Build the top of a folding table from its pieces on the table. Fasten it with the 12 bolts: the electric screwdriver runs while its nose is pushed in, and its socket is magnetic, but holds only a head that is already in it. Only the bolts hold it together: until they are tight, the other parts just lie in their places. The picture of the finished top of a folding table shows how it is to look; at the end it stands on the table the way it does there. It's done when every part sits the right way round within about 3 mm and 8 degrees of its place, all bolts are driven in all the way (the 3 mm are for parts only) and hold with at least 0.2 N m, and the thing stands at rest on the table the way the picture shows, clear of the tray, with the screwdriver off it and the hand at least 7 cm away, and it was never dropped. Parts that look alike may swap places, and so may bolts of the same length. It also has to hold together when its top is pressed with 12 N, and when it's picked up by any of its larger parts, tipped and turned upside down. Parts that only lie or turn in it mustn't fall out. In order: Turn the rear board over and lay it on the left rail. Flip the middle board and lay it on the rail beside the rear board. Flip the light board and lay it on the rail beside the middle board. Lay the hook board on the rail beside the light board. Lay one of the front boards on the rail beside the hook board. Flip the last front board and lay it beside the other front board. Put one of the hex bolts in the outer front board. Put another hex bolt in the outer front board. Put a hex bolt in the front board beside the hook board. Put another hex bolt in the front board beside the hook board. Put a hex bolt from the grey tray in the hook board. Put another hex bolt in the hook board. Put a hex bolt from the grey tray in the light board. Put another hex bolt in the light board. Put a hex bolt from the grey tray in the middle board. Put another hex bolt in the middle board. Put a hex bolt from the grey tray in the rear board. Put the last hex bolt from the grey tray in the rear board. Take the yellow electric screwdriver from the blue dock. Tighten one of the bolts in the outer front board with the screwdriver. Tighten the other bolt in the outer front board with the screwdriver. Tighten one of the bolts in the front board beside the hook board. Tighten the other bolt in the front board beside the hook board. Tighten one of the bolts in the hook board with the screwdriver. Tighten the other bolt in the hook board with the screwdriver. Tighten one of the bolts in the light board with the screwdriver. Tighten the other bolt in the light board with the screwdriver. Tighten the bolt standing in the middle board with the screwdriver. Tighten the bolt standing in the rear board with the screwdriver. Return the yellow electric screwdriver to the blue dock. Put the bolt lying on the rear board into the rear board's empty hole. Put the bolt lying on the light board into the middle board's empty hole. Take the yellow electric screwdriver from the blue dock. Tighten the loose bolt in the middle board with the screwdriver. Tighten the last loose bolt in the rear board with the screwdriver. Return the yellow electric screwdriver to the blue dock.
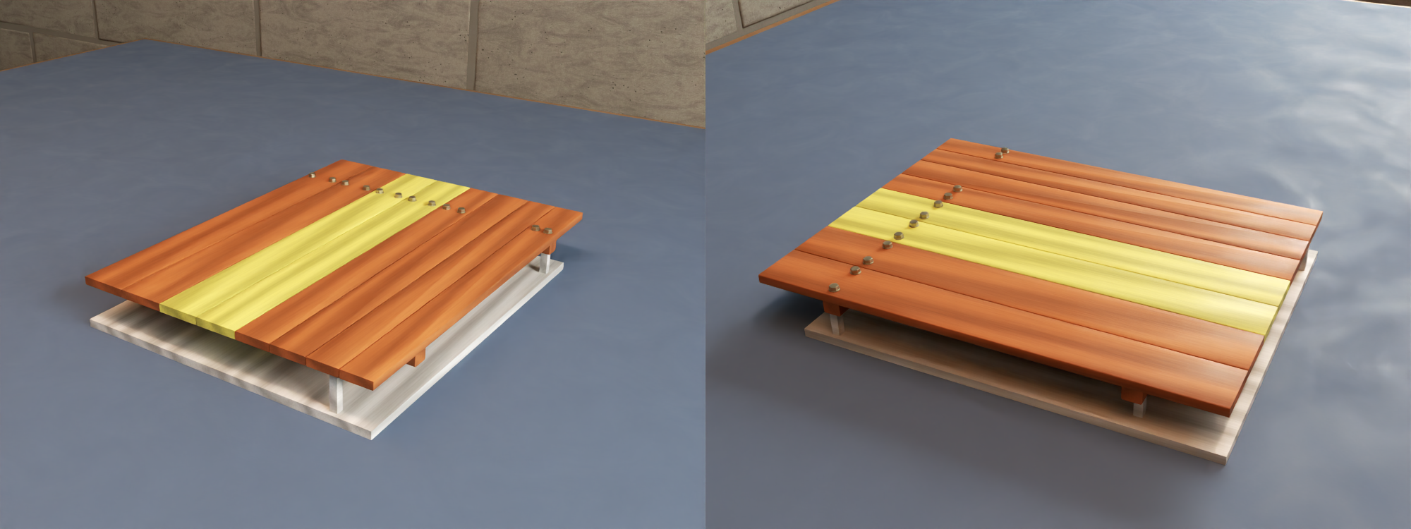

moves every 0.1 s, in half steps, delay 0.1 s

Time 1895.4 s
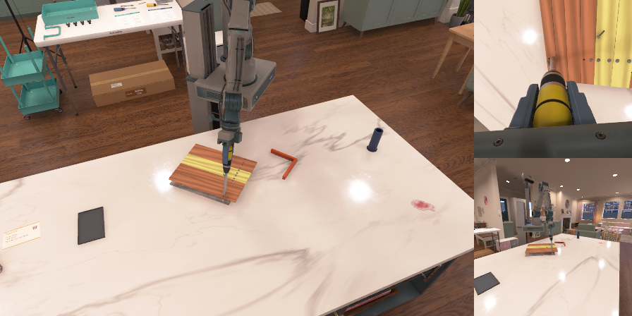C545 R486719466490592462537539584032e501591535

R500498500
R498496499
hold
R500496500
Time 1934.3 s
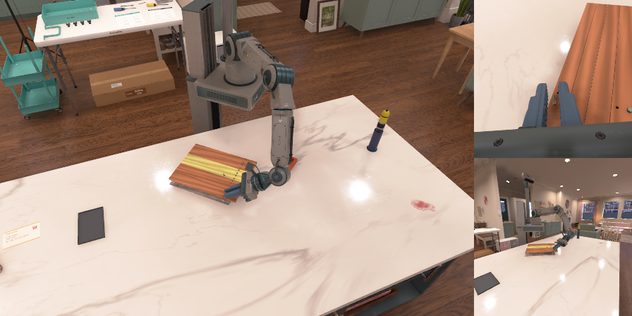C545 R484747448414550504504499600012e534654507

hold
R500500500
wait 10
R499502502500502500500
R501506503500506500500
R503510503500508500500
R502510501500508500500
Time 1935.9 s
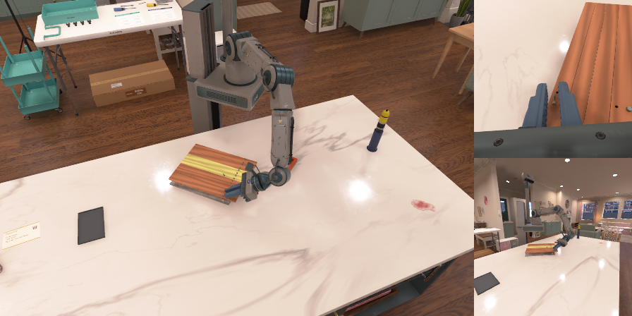C545 R484747449414550506506499600012e534655507

R502510501500508500500
R500510500
R500508500
R500506500
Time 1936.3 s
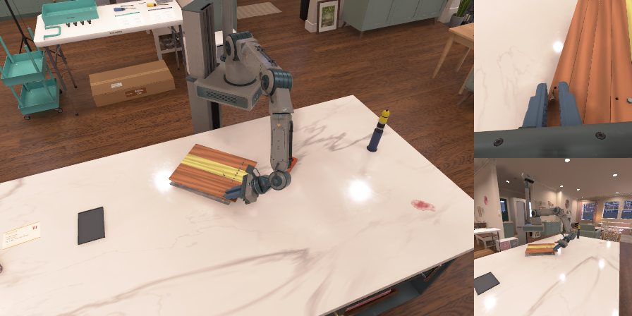C545 R484750449414550510511499599012e532659506

R500506500
hold
hold
hold
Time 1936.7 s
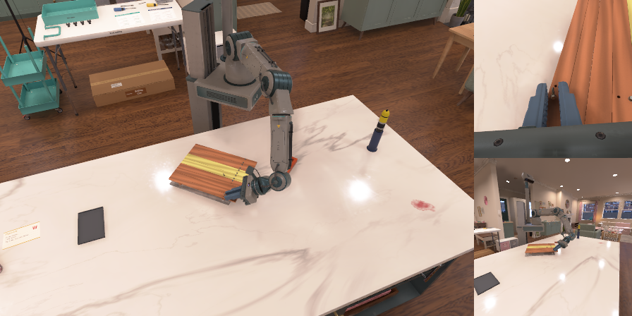C545 R484750449414550510511499599012e532660506

hold
hold
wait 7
R500502500500500500488
hold
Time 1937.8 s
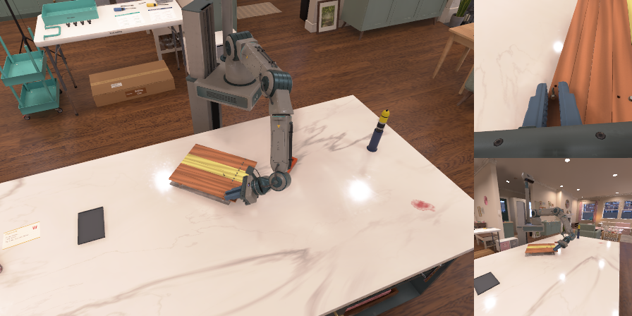C545 R484750449414550510511499599012e532660506

hold
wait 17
R502500501
R499486502499498497500
R500474500500496494500
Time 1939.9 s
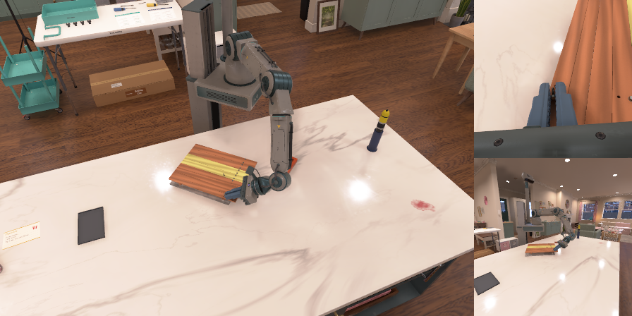C545 R485750449414550510511499599006e532660506

R496470498500490485500
R495478496500486474500
R495488496500482470500
R495496496500480468500
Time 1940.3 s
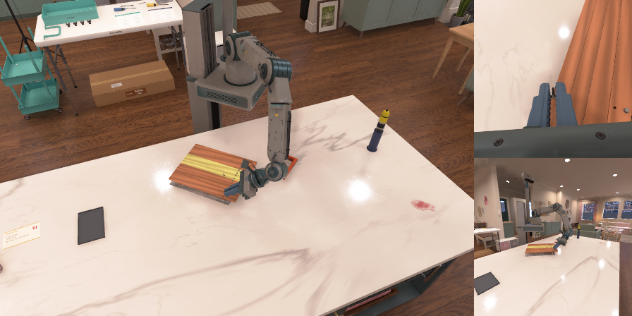C545 R484745448421561503503499600006e531648507

R497502497500480468500
R497500497502480468500
R499500497505480467500
R497500497505480467500
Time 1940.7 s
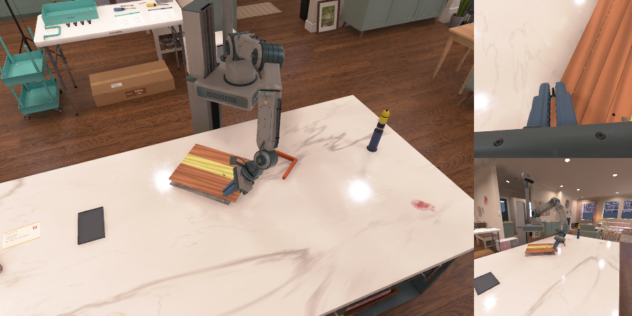C545 R483745447437577493488499599006e523634508

R496500498507480468500
R498500499508480469500
R500500500508480469500
R499500502508480469500
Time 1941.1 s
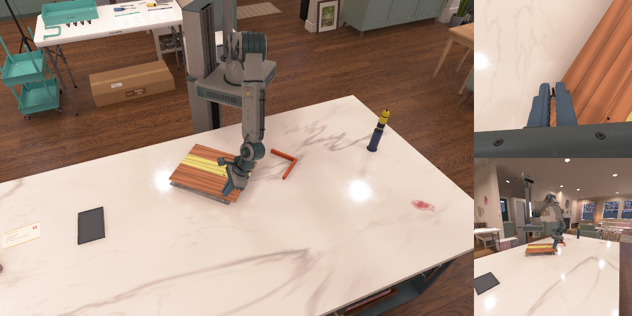C545 R483745447457590490473498596006e509625509

R497500501510480470500
R498498499512480470500
R498498499514480471500
R500498500514480471500
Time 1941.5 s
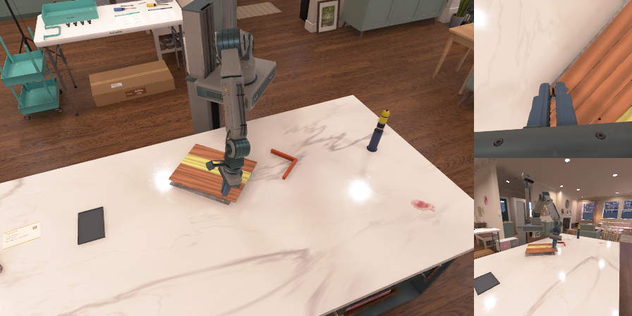C545 R482745447479597492459498591006e491623510

R498498504516480472500
R497496503516480472500
R497496503518480473500
R496496505518480473500
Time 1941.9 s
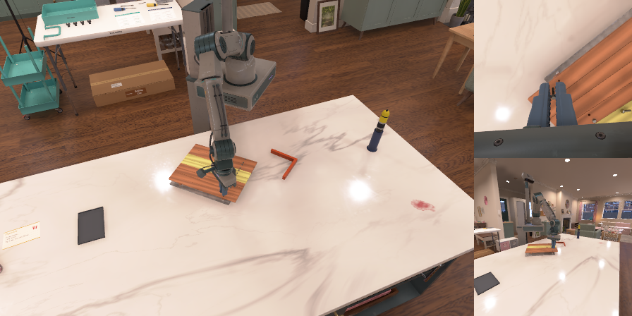C545 R482744447499600502445498584006e474627511

R498496506519480475500
R495496507521480476500
R496502505521480476500
R496512505520480478500
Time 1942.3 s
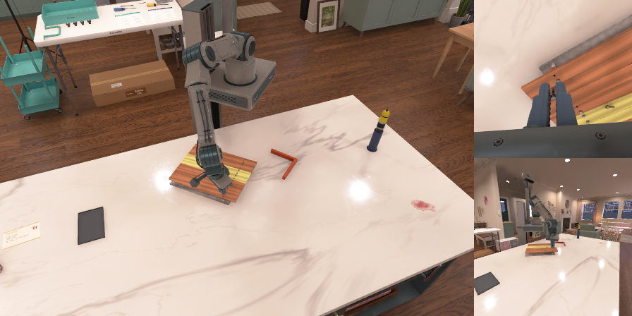C545 R481743448515597517433497574006e463636511

R498522506514486486500
R501528503508494492500
R499518502
hold
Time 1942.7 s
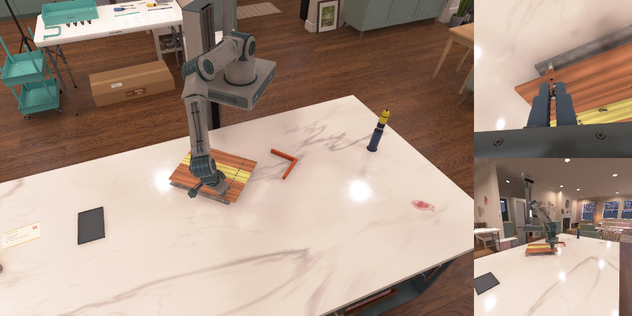C545 R481748449523593527427498568006e462648509

hold
R500500500
hold
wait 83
R501504498
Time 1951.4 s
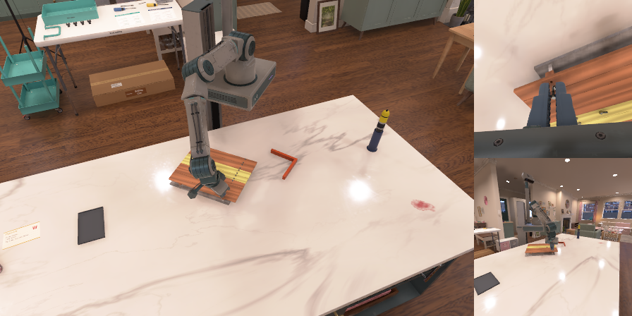C545 R480748449523594527427498568006e461649509

R499510497500502500500
R499512497
hold
hold
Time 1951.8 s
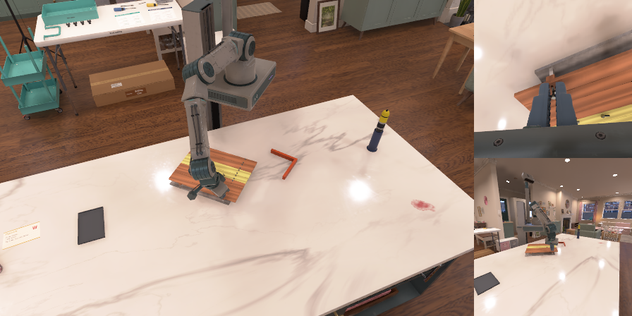C545 R480750448523594527428498569006e462650509

hold
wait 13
R500504500
R500508500
R500510500
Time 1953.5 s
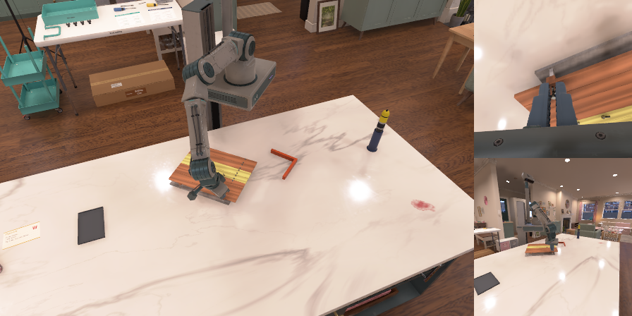C545 R480750449523594527428498569006e462650509

hold
hold
hold
hold
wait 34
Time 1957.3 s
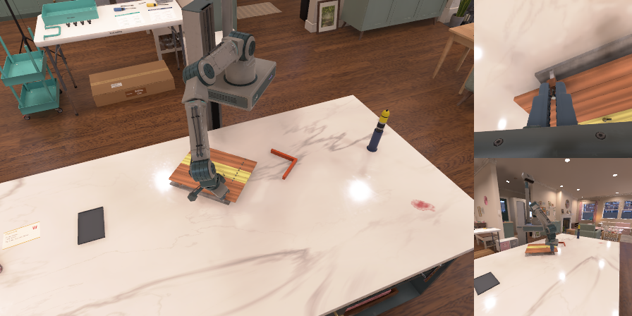C545 R480751448523594527428498569006e462651508

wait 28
R500500500500500500514
R500500500500500500506
hold
hold
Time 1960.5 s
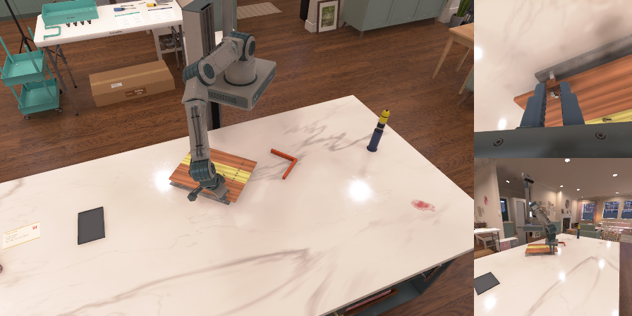C545 R480751448523594527428498569012e462651508

R500496500
R499484502499502502500
R501470503496508505500
R500472504492516510500
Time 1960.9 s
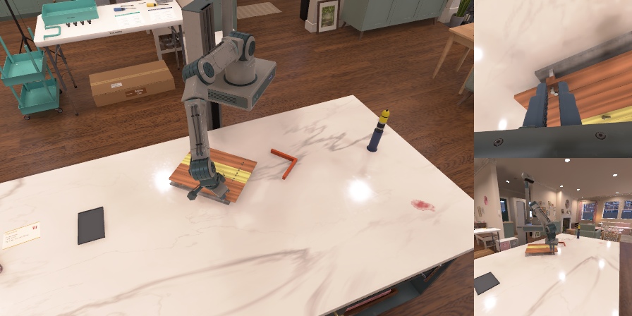C545 R480749448522594526429498570012e462650509

R499482508488526514500
R498492510487530516500
R499496513487532516500
R500498511489532517500
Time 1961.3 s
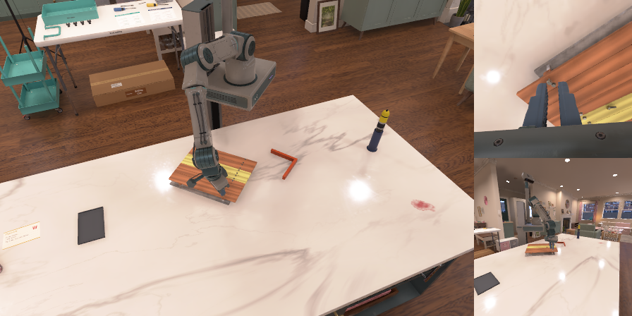C545 R480746450517598514443498582012e461638512

R500500511490530520500
R500500511491530522500
R499500513491530522500
R497498512492532520500
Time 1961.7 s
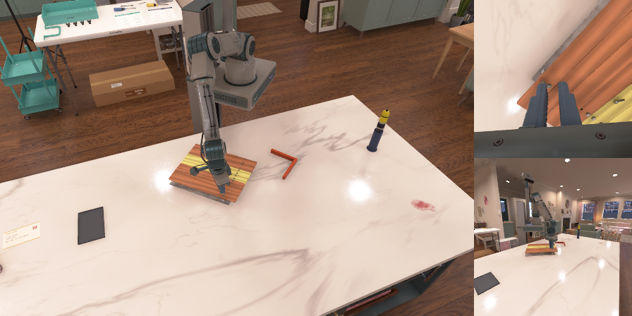C545 R480746453504600504463497593012e468628513

R497498512493532521500
R497498512495530522500
R499498513497530523500
R496500516497530523500
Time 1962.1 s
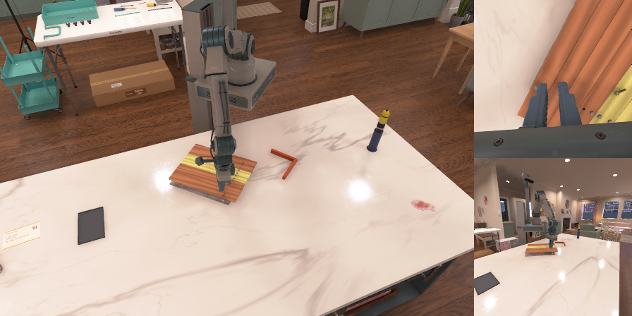C545 R480746455490599501485498599012e480621512

R496498516499532523500
R498498516502532522500
R498496514502530522500
R498498516502530522500
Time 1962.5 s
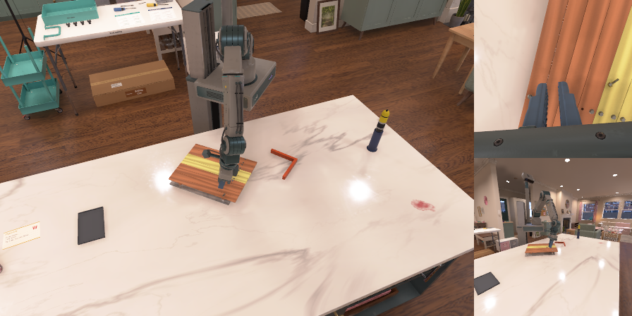C545 R479746458474597504509498600012e494620511

R499496519503530523500
R501496520506530522500
R499496519506530522500
R499496519508532523500
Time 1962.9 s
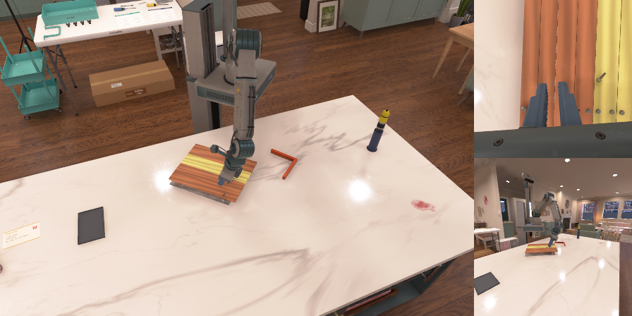C545 R479745462461591514530498595012e505623510

R501496520509532521500
R501496520509530519500
R500496522511530520500
R500496522514530519500
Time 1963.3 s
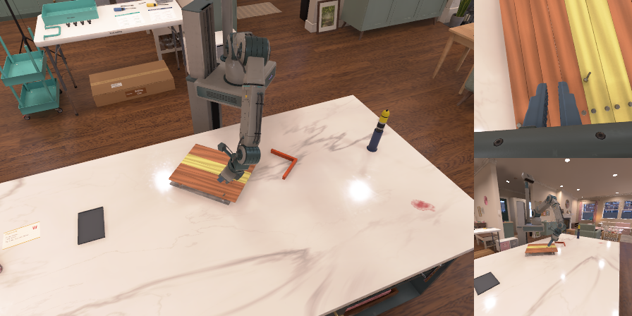C545 R479744466453583529551499586012e511629508

R504496521514532519500
R502496520515532517500
R504496521515530517500
R503496523515530515500
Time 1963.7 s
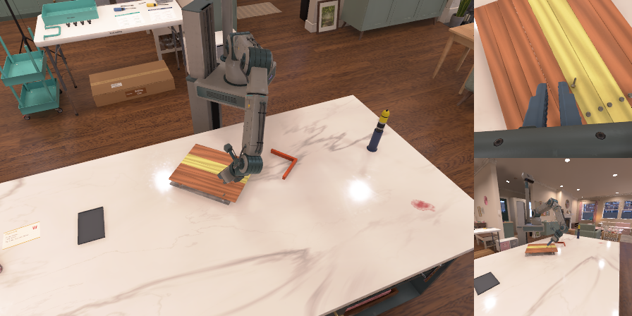C545 R479743470452573548570499572012e514637505

R504496521515530515500
R502494520518532514500
R505496519519532512500
R507502520520530510500
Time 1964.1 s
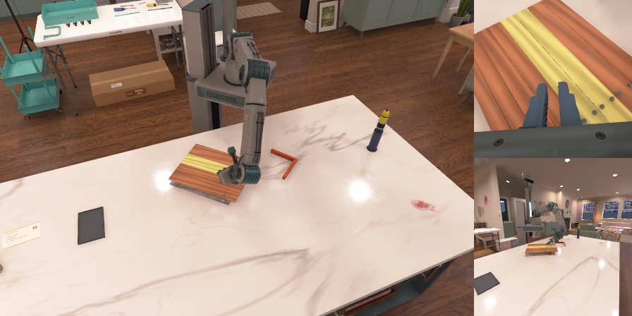C545 R480742475457561566584499554012e513647502

R507510520520528510500
R505522515514520508500
R503530508507512503500
R500520504
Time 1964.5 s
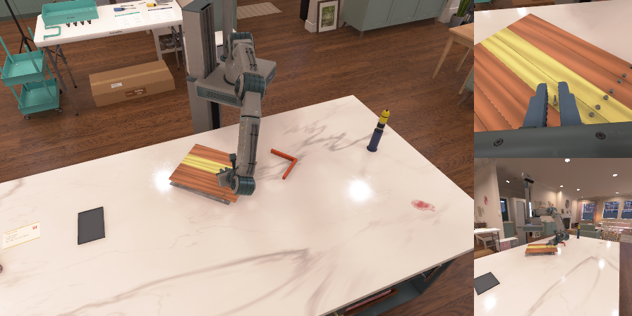C545 R482745478466551579592499539012e509660500

R499508502
hold
hold
hold
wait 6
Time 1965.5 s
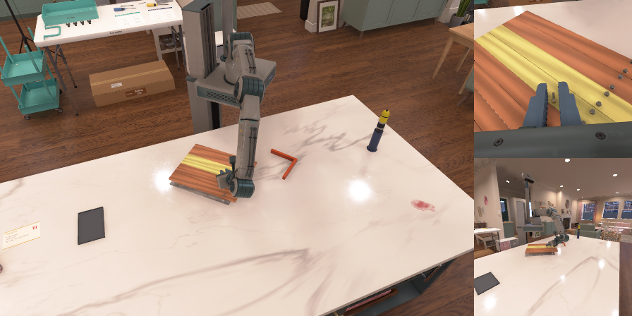C545 R482747478468550580592499538012e508663500

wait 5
R500504500
R500510500500498500500
R499512502
R499510502500498500500
R499508502
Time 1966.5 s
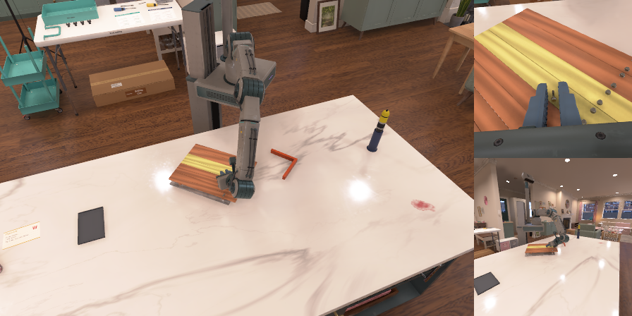C545 R482749478467550580592499539012e508664500

R498508499
R498508499
hold
hold
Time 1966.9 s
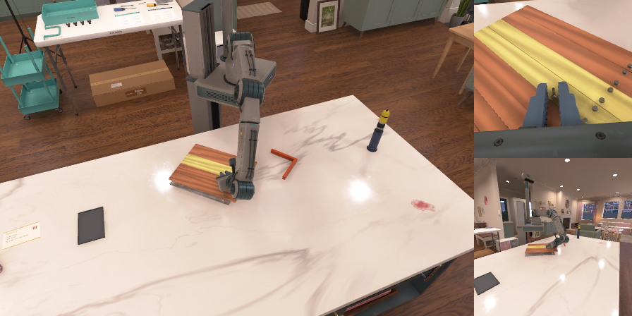C545 R481750478467550580592499539012e508666500

hold
hold
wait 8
R500500500500500500488
hold
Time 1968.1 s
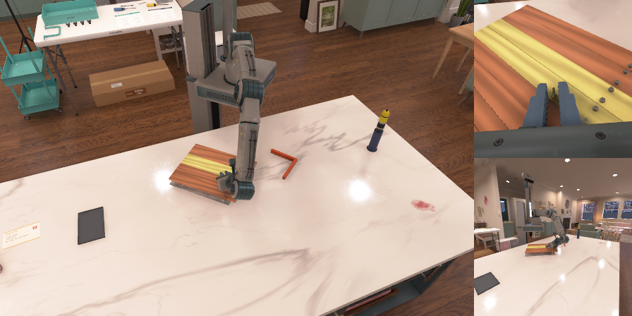C545 R481750478467550580592499539012e508666500

hold
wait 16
R502498501
R502484501498500499500
R502472501493502497500
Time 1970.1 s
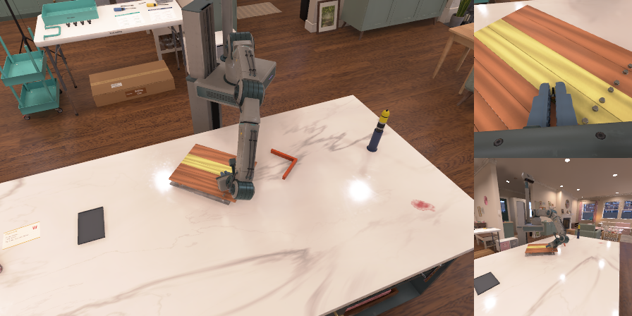C545 R481750478467550580592499539006e508666500

R505470498483506493500
R508478497474512489500
R509488493468514489500
R509496493468514489500
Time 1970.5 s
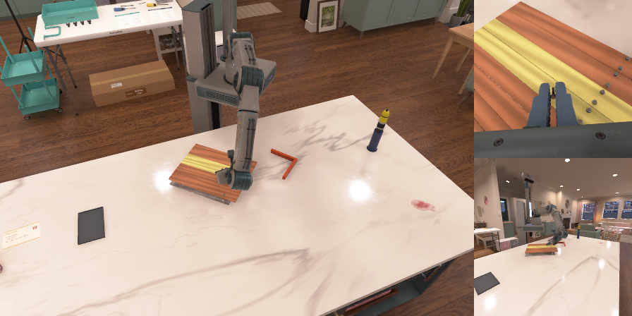C545 R482745478474563574594499534006e507653501

R511500494467514491500
R510502491467514491500
R510500491465514490500
R508500490466512493500
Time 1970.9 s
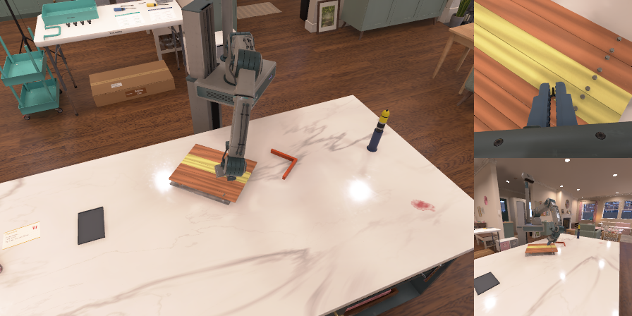C545 R485745476485580559597500525006e505639503

R508498490466512493500
R508498490466514494500
R506498490466514494500
R508498490466514494500
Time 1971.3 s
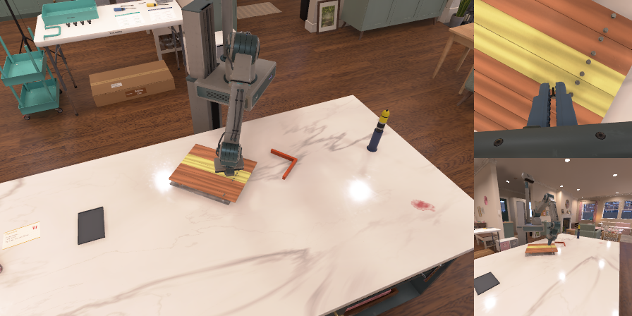C545 R486745474494592538599500515006e503626508

R508498490465514496500
R508498490467512497500
R506496490467512497500
R506496492466514499500
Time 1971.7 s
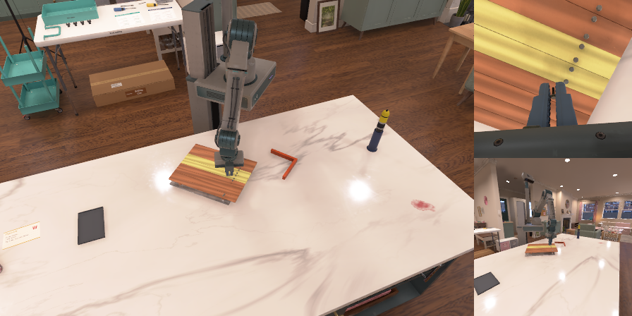C545 R488745472499599515600500506006e501616513

R506496492465514501500
R506496490465514501500
R505494489465514501500
R504496491467512502500
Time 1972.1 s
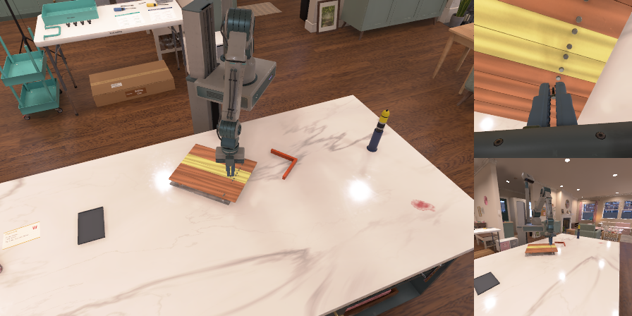C545 R489744470499599490600500496006e499609517

R502502490466512503500
R504512491470512505500
R500520494480508502500
R499524497489504500500
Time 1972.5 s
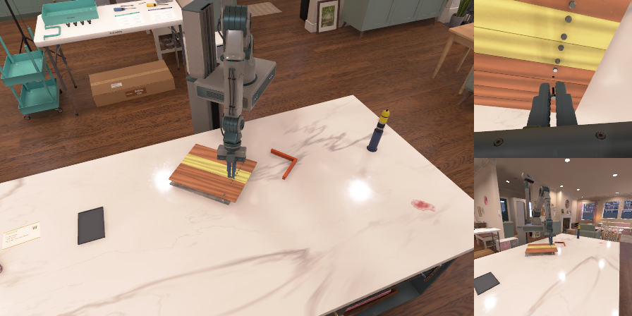C545 R490745468495595468599501487006e496607519

R498518499
hold
hold
hold
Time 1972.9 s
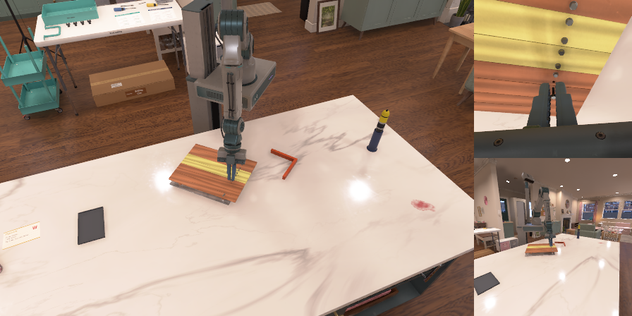C545 R489748468495594465599500486006e493610517

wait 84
R502500501
R502500501500502500500
hold
hold
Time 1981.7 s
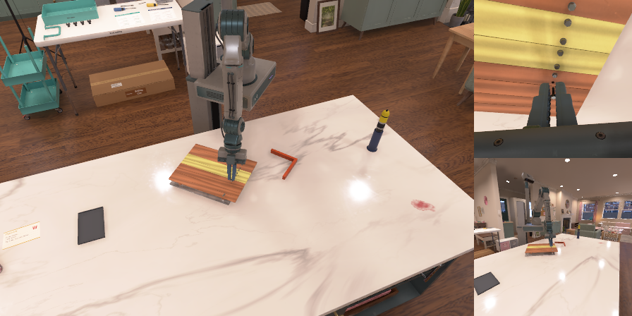C545 R490748468495594466599500485006e494610517

hold
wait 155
R500500500502500501500
hold
hold
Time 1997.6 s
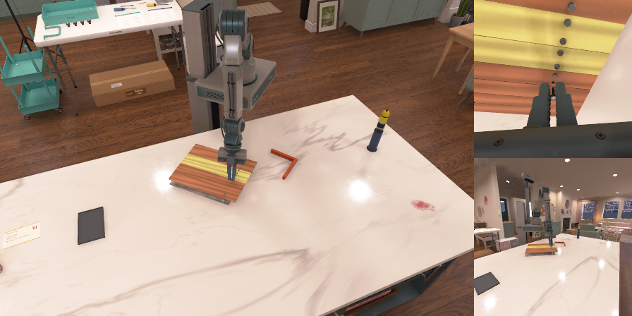C545 R490748468494594466599500485006e494610517

hold
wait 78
R500500500502500501500
hold
hold
